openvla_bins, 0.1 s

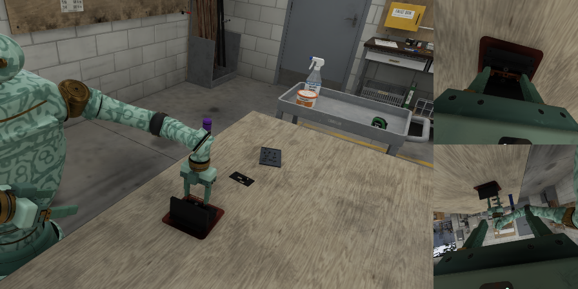R -365 132 757, 44 8 90, -83 -34 43, 81. L -68 174 1106, -9 86 50, 89 29 -35, 64. Base. Camera 784, 9 -86 -50

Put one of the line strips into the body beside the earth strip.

128 128 128 128 128 128 188 128 130 129 128 128 128 141 128 128 128
